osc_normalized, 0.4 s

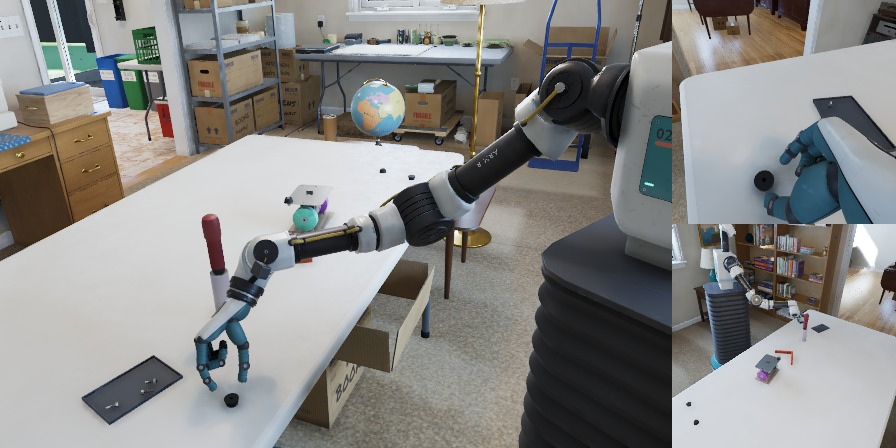R 544 -455 37, 14 52 -84, 97 -26 0, 21, tips 15 21 125, 15 72 125, 6 43 74, -10 40 66, -22 39 60. Base. Camera 806 277 682, -52 -74 -43, -81 59 -4

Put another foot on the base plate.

[0.026, 0.092, -0.107, -0.005, -0.010, 0.001, 0.55, 0.000, 0.000, 0.000, 0.000, 0.000, 0.000, 0.000, 0.000, 0.000, 0.000, 0.000, 0.000, 0.000, 0.000, 0.000, 0.000, 0.000, 0.000]
